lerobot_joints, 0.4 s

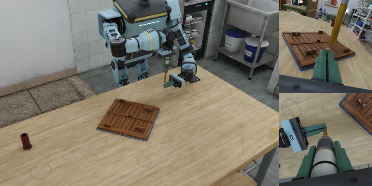R joints 110 25 -82 105 -88 98 79, 445 -73 281, 1 0 -100, 2 -100 0, 31. L joints 47 20 -50 87 -63 43 -85, 451 -65 128, 5 -100 -6, -100 -5 1, 2. Torso joints 460. Base. Camera 1628 -1096 1143, -67 47 -57, 56 83 3
{"right_j1.pos": 110.3, "right_j2.pos": 25.2, "right_j3.pos": -82.0, "right_j4.pos": 104.8, "right_j5.pos": -88.3, "right_j6.pos": 97.6, "right_j7.pos": 78.8, "right_grip.pos": 28, "left_j1.pos": 47.0, "left_j2.pos": 20.0, "left_j3.pos": -49.8, "left_j4.pos": 86.7, "left_j5.pos": -63.0, "left_j6.pos": 43.5, "left_j7.pos": -84.7, "left_grip.pos": 2, "t1.pos": 460.5, "forward.pos": 0.0, "left.pos": 0.0, "turn_left.pos": 0.0}

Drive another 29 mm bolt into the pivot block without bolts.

{"right_j1.pos": 109.7, "right_j2.pos": 25.2, "right_j3.pos": -82.4, "right_j4.pos": 103.8, "right_j5.pos": -89.0, "right_j6.pos": 97.1, "right_j7.pos": 77.7, "right_grip.pos": 1, "left_j1.pos": 47.0, "left_j2.pos": 20.0, "left_j3.pos": -49.8, "left_j4.pos": 86.7, "left_j5.pos": -63.0, "left_j6.pos": 43.5, "left_j7.pos": -84.7, "left_grip.pos": 0, "t1.pos": 460.5, "forward.pos": 0.1, "left.pos": -0.1, "turn_left.pos": 0.0}
